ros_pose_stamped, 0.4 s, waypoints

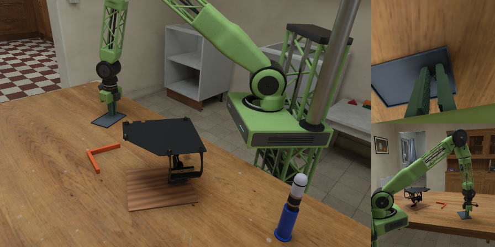R 725 -208 0, 0 0 -100, -53 -85 0, 12. Base. Camera 520 1033 643, -11 -87 -48, -99 10 5
pose: {position: {x: 0.7248, y: -0.2081, z: -0.0004}, orientation: {x: -0.961, y: 0.275, z: 0.001, w: 0.000}}
gripper: {position: 0.0121}
base: {forward: 0.0000, left: 0.0000, turn_left: 0.000}

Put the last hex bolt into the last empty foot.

pose: {position: {x: 0.7241, y: -0.2084, z: -0.0009}, orientation: {x: -0.961, y: 0.275, z: 0.000, w: 0.000}}
gripper: {position: 0.0002}
base: {forward: 0.0006, left: -0.0006, turn_left: 0.000}
